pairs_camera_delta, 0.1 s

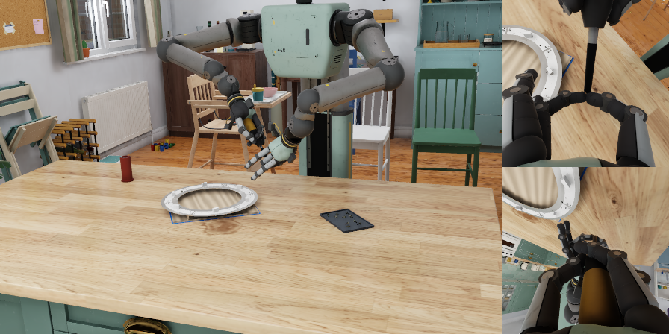R 12 -92 1880, 39 83 -40, 68 3 73, 22, tips 0 -5 144, 23 -6 141, 0 35 146, -23 -8 141. L 65 -1 1857, -37 54 76, 82 -19 54, 0, tips 0 10 129, 23 -78 145, 0 -5 131, -23 -77 145. Base. Camera 622, -4 -96 -28

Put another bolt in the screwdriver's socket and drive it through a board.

R: position x=+0 y=-1 z=+0 rotation rx=+0.0 ry=+0.0 rz=-0.2 grip=-15 thumb thumb_x=+0 thumb_y=+17 thumb_z=-9 index index_x=+0 index_y=-2 index_z=-1 middle middle_x=+0 middle_y=-26 middle_z=-7 ring ring_x=+0 ring_y=-1 ring_z=+0 | L: position x=+0 y=+0 z=+0 grip=+6 thumb thumb_x=+0 thumb_y=+6 thumb_z=+0 index index_x=+0 index_y=-2 index_z=-1 middle middle_x=+0 middle_y=-6 middle_z=+0 ring ring_x=+0 ring_y=-2 ring_z=-1 | base forward=+0 left=+0 turn_left=+0.0
